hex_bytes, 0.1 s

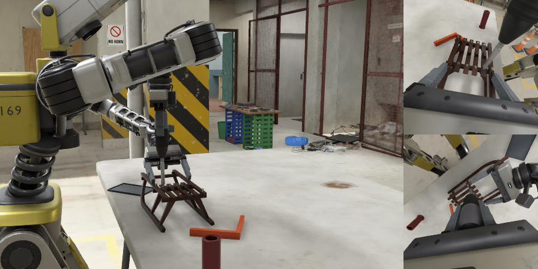R -117 191 1233, 1 100 0, 2 0 100, 37. L -95 340 1277, 30 52 -80, -93 0 -36, 103. Base. Camera 447, 0 16 99, 100 0 0

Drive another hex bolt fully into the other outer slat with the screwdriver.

8068018088017F0800C0C800800800800800800108800800800
